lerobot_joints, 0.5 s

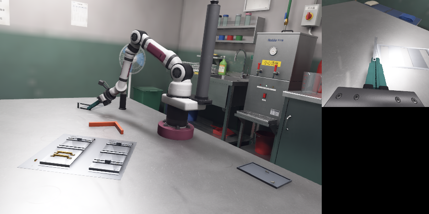R joints 70 57 108 146 44 -5, 242 -500 17, 48 -63 -61, -80 -61 0, 0. Camera 711 862 376, -57 -79 -22, -82 56 10
{"j1.pos": 70.3, "j2.pos": 56.9, "j3.pos": 108.2, "j4.pos": 145.8, "j5.pos": 44.1, "j6.pos": -4.5, "grip.pos": 0}

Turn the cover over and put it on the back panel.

{"j1.pos": 70.9, "j2.pos": 49.5, "j3.pos": 111.7, "j4.pos": 140.9, "j5.pos": 40.3, "j6.pos": 1.3, "grip.pos": 0}
